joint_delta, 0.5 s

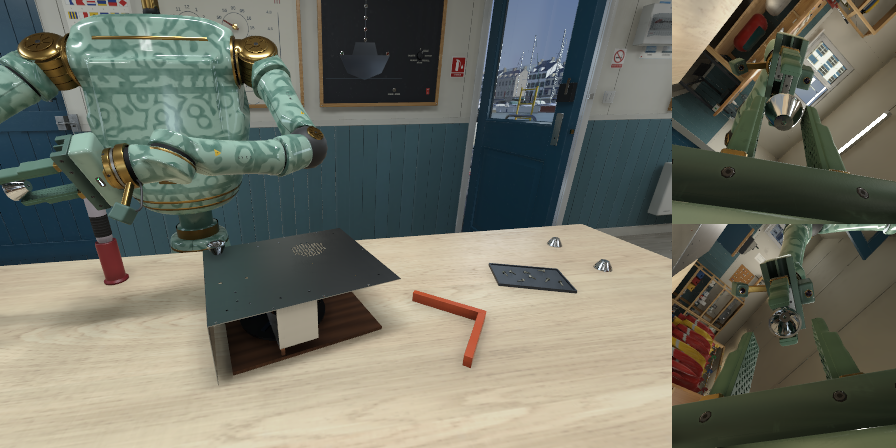R joints 51 37 -57 65 -51 94 -101, 499 -129 253, -14 98 14, -84 -19 50, 52. L joints 52 24 -62 92 120 -34 -112, 492 -82 260, 15 -98 -15, 52 -5 85, 35. Torso joints 354. Base. Camera 1002 308 364, -93 13 -35, 15 99 -1

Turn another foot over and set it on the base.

R492488505532510452533500 L500500500500500500500497
